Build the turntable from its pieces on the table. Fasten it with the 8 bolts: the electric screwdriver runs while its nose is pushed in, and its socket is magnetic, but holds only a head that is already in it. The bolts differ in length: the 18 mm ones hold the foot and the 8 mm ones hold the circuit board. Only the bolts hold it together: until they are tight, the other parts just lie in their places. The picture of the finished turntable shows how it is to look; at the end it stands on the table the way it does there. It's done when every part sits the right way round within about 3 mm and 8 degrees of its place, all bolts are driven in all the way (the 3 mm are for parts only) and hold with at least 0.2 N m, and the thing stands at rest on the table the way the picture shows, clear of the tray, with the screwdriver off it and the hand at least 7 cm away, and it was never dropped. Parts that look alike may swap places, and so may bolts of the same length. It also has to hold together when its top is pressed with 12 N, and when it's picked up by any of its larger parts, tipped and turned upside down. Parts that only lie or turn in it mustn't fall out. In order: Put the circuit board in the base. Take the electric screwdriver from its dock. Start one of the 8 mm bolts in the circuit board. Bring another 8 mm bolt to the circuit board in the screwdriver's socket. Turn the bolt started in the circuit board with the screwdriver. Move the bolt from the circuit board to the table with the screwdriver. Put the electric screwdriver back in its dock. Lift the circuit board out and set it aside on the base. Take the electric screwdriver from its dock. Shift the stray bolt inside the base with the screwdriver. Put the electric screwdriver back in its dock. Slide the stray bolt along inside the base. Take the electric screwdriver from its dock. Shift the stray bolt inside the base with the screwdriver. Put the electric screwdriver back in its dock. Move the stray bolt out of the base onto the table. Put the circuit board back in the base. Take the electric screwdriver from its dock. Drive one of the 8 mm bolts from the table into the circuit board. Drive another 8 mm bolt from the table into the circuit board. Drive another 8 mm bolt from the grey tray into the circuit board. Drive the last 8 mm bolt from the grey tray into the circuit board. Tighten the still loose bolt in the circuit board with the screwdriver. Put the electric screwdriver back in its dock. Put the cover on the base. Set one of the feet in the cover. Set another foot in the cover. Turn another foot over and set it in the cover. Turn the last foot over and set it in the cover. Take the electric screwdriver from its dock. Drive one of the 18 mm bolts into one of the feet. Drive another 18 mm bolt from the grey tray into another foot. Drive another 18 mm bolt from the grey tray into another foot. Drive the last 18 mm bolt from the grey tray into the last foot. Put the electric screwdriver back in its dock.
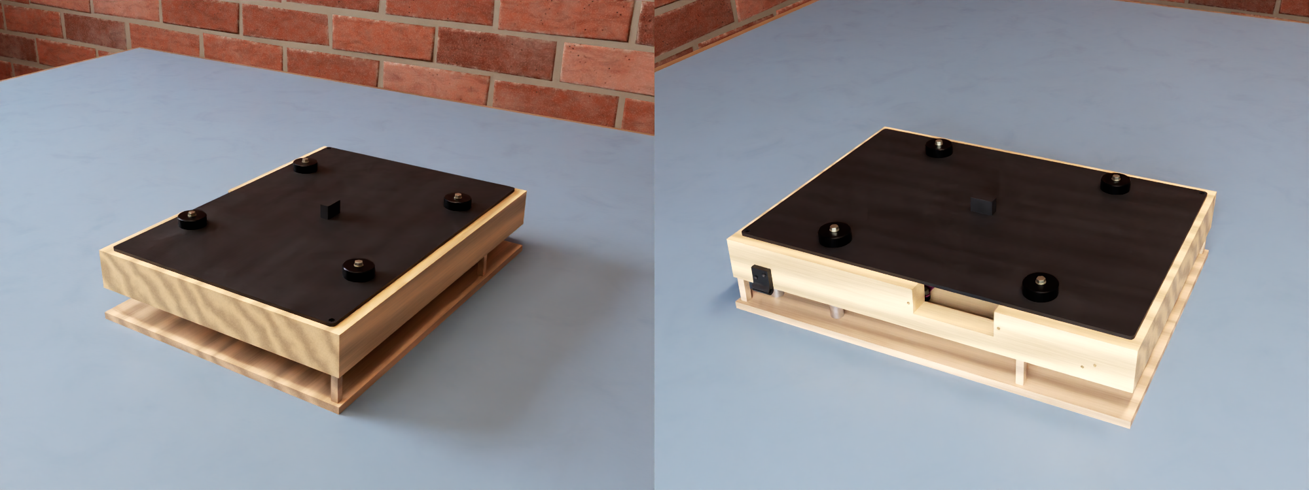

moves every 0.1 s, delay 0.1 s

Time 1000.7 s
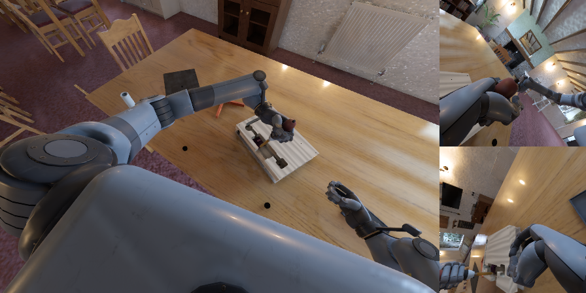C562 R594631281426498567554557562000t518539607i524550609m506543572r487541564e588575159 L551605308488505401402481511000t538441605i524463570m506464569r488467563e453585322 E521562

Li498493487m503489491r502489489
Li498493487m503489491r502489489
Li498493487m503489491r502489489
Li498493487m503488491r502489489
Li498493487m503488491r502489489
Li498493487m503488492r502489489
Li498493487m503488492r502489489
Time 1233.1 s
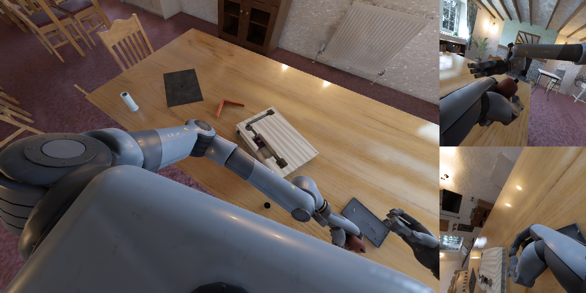C562 R630625257426499567554557562000t518539607i524550609m506543572r487541564e587577159 L592632230510554416401514497000t538441605i524463570m506464569r487467563e483594306 E521562

Li497492487m504489490r503489490
L500499500i497492487m504489490r503489490
L500498500i497492487m504489491r503489490
L500497499i497492486m504489491r503489490
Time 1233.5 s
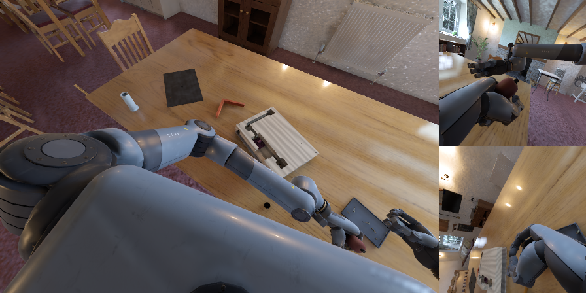C562 R630625257426498567554557562000t518539607i524550609m506543572r487541564e587577159 L592632230510553416401514497000t538441605i524463570m506464569r487467563e483594306 E521562

L500496499i497492486m504489491r503489490
L499494499i497492486m504489490r503489490
L499491500i497492487m504489490r503489490
L500488500i497492487m504489490r503489490
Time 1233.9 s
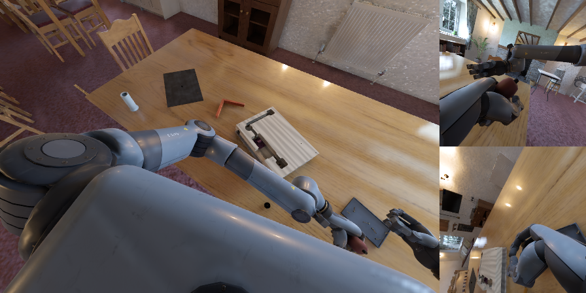C562 R630625257426498567554557562000t518539607i524550609m506543572r487541564e587577159 L592630230510553416401514497000t538441605i524463570m506464569r487467563e482594306 E521562

L500483499i497492487m504489490r503489490
L500480500i497492486m504489490r503489490
L500483499i497492486m504489491r503489490
L500489499i497492486m504489491r503489490
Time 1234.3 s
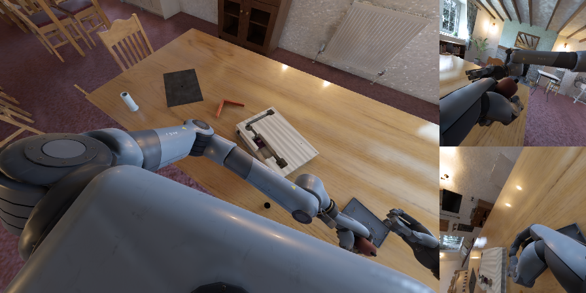C562 R630625257426498567554557562000t518539607i524550609m506543572r487541564e587577159 L592624230510553416401514497000t538441605i524463570m506464569r487467563e482594307 E521562

Li497492487m504489491r503489490
L500498500i497492487m504489490r503489490
Li497492486m504489490r503489490
Li497492486m504489490r503489490
Li497492486m504489490r503489490
Li497492487m504489491r503489490
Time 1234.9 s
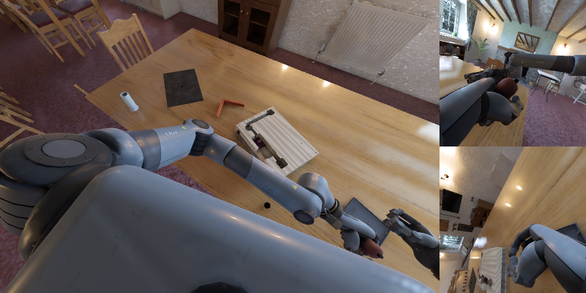C562 R630625257426498567554557562000t518539607i524550609m506543572r487541564e587577159 L592621229510553416401514497000t538441605i524463570m506464569r487467563e482594307 E521562

Li497492487m504489491r503489490
L500499501i497492487m504489491r503489490
Li497492486m504489490r503489490
Li497492486m504489490r503489490
Li497492486m504489490r503489490
Li497492487m504489490r503489490
Li497492487m504489490r503489490
Li497492487m504489491r503489490
Li497492486m504489491r503489490
Li497492486m504489491r503489490
Li497492486m504489490r503489490
Li497492487m504489490r503489490
Li497492487m504489490r503489490
Li497492487m504489490r503489490
Li497492486m504489490r503489490
Li497492486m504489491r503489490
Li497492487m504489491r503489490
Li497492487m504489491r503489490
Li497492486m504489490r503489490
Li497492486m504489490r503489490
Li497492486m504489490r503489490
Li497492487m504489490r503489490
Li497492487m504489490r503489490
Li497492487m504489491r503489490
Li497492486m504489491r503489490
Li497492486m504489491r503489490
Li497492486m504489490r503489490
Li497492487m504489490r503489490
Li497492487m504489490r503489490
Li497492487m504489490r503489490
Li497492486m504489490r503489490
Li497492486m504489491r503489490
Li497492487m504489491r503489490
Li497492487m504489491r503489490
Li497492486m504489490r503489490
Li497492486m504489490r503489490
Li497492486m504489490r503489490
Li497492487m504489490r503489490
Li497492487m504489490r503489490
Li497492487m504489491r503489490
Li497492486m504489491r503489490
Li497492486m504489491r503489490
Li497492486m504489490r503489490
Li497492487m504489490r503489490
Li497492487m504489490r503489490
Li497492487m504489490r503489490
Li497492486m504489490r503489490
Li497492486m504489491r503489490
Li497492487m504489491r503489490
Li497492487m504489491r503489490
Li497492486m504489490r503489490
Li497492486m504489490r503489490
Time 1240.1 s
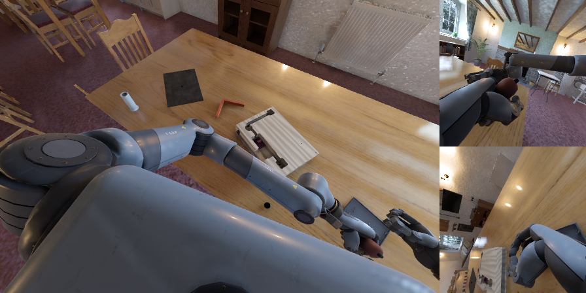C562 R630625257426499567554557562000t518539607i524550609m506543572r487541564e587577159 L592621229510553416401514497000t538441605i524463570m506464569r487467563e482594307 E521562

Li497492486m504489490r503489490
Li497492487m504489490r503489490
Li497492487m504489490r503489490
Li497492487m504489491r503489490
L499496501501501501500i497492486m504489491r503489490
L498492502501503502500i497492486m504489491r503489490
L497486503501506504500i497492486m504489490r503489490e511478514
L495478504501509507500i497492487m504489490r503489490
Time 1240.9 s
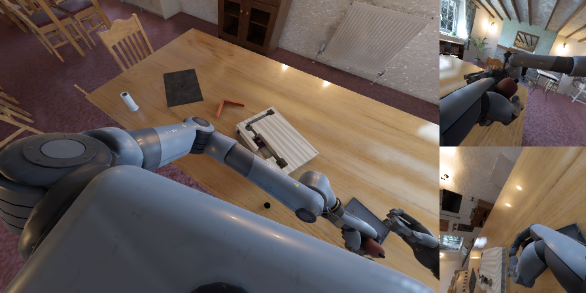C562 R630625257426498567554557562000t518539607i524550609m506543572r487541564e587577159 L591619230506553416401511500000t538441605i524463570m506464569r487467563e484589310 E521562

L493474509501510507500i497492487m504489490r503489490
L490475515500509507500i497492487m504489490r503489490
L486479523497507505500i497492486m504489490r503489490
L481483532495505503500i497492486m504489490r503489490
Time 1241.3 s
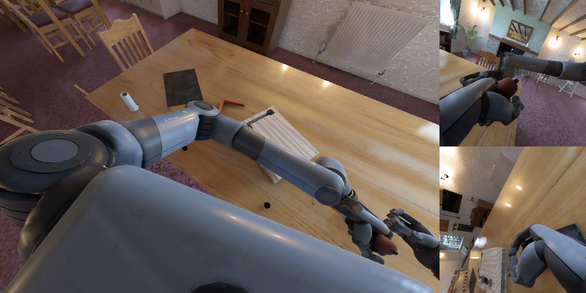C562 R630625257426498567554557562000t518539607i524550609m506543572r487541564e587577159 L587608235490552415401501513000t538441605i524463570m506464569r487467563e484582315 E521562

L477487539493502502500i497492487m504489491r503489490
L476490541492501501500i497492487m504489491r503489490
R497500502 L476492543492501501500i497492487m504489491r503489490
R493501503 L476493545492501501500i497492486m504489490r503489490e470507505
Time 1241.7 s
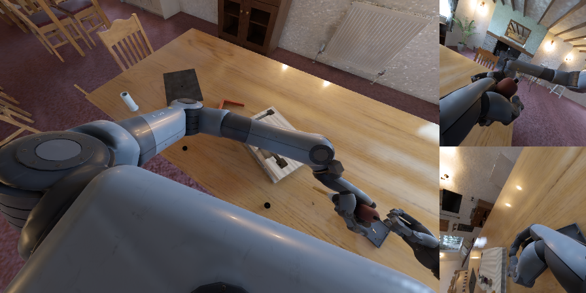C562 R630625257426499567554557562000t518539607i524550609m506543572r487541564e587577159 L578603251486542410401501515000t538441605i524463570m506464569r487467563e471586319 E521562

R487502507 L476494544492501501500i497492486m504489490r503489490
R481502511 L475495544492501501500i497492486m504489490r503489490
R478502514 L474495544492501501500i497492487m504489491r503489490
R476502516 L474495543492501501500i497492487m504489491r503489490e479501501
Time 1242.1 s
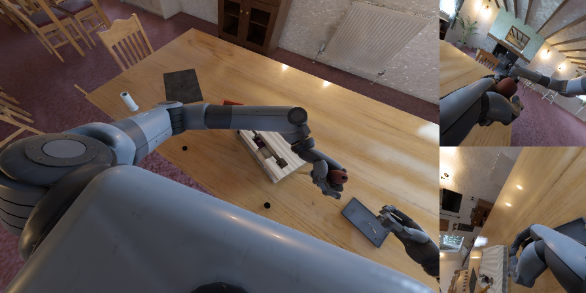C562 R624626261426498567554557562000t518539607i524550609m506543572r487541564e585577158 L567600270486530406401501515000t538441605i524463570m506464569r487467563e459589320 E521562

R474503516 L474495543491500501500i497492487m504489491r503489490
R474504515 L474494541492500501500i497492486m504489490r503489490
R474504515 L474494541492501501500i497492486m504489490r503489490
R473504516e500498499 L475494543492501501500i497492486m504489490r503489490e490496503
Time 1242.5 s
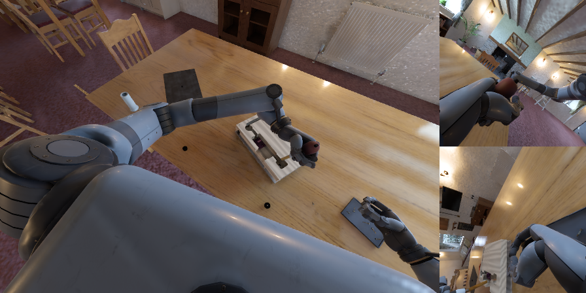C562 R612628269426498567554557562000t518539607i524550609m506543572r487541564e583578157 L556597289486518403401502515000t538441605i524463570m506464569r487467563e451589320 E521562

R474503516 L476495543492501501500i497492487m504489491r503489490
R474504516 L476494544492501501500i497492487m504489491r503489490
R475504516 L477495541492501501500i497492486m504489491r503489490
R477504514 L478496537493500501500i497492486m504489491r503489490
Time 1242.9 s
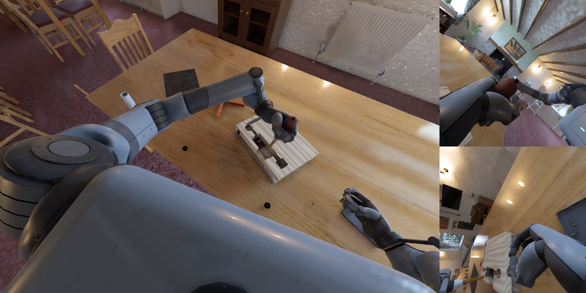C562 R601630276426498567554557562000t518539607i524550609m506543572r487541564e583578157 L545594308485505401401503515000t538441605i524463570m506464569r487467563e448587321 E521562

R483503511 L481501531494500501500i497492486m504489491r503489490e500495504
R489502507 L485506525496501500500i497492486m504489491r503489490
R495501503 L490510518i497492486m504489490r503489490
R498500501 L493513512i497492487m504489490r503489490
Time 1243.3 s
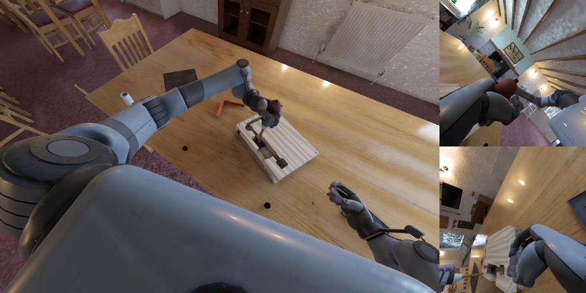C562 R594631280426498567554557562000t518539607i524550609m506543572r487541564e585578158 L538595320485496401401503515000t538441605i524463570m506464569r487467563e449586322 E521562

L494512508i497492487m504489491r503489490
L496508505i497492487m504489491r503489490
L498504502i497492486m504489491r503489490
L499501500i497492486m504489491r503489490
